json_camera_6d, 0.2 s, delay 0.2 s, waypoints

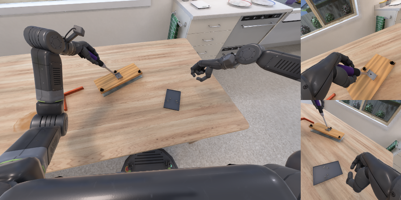R 241 -115 546, -28 63 72, -54 -73 43, 2, tips 17 35 106, 18 59 107, 6 43 74, -10 40 66, -22 39 60. L -290 -213 541, 29 38 88, 24 86 -45, 23, tips 15 -27 124, 23 -65 125, 6 -65 125, -11 -41 57, -22 -42 51. Base. Head -3 53. Camera 555, 0 -53 -85
{"right": {"position": [0.241, -0.115, 0.546], "rotation": [-0.797, 0.270, -0.540, -0.536, -0.728, 0.428], "gripper": 0.002, "thumb": [0.017, 0.035, 0.106], "index": [0.018, 0.059, 0.107], "middle": [0.006, 0.043, 0.074], "ring": [-0.010, 0.040, 0.066], "little": [-0.022, 0.039, 0.060]}, "left": {"position": [-0.290, -0.213, 0.541], "rotation": [0.924, -0.347, -0.160, 0.245, 0.859, -0.450], "gripper": 0.023, "thumb": [0.015, -0.027, 0.124], "index": [0.023, -0.065, 0.125], "middle": [0.006, -0.065, 0.125], "ring": [-0.011, -0.041, 0.057], "little": [-0.022, -0.042, 0.051]}, "base": [0.000, 0.000, 0.000], "head": [-0.059, 0.922]}

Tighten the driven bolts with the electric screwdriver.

{"right": {"position": [0.241, -0.115, 0.547], "rotation": [-0.799, 0.264, -0.541, -0.532, -0.728, 0.431], "gripper": 0.001, "thumb": [0.018, 0.035, 0.106], "index": [0.018, 0.059, 0.107], "middle": [0.006, 0.043, 0.074], "ring": [-0.010, 0.041, 0.065], "little": [-0.021, 0.039, 0.059]}, "left": {"position": [-0.291, -0.219, 0.530], "rotation": [0.926, -0.344, -0.153, 0.245, 0.859, -0.451], "gripper": 0.008, "thumb": [0.017, -0.051, 0.116], "index": [0.022, -0.054, 0.121], "middle": [0.006, -0.054, 0.120], "ring": [-0.010, -0.041, 0.057], "little": [-0.021, -0.041, 0.051]}, "base": [0.000, 0.000, 0.000], "head": [-0.059, 0.922]}
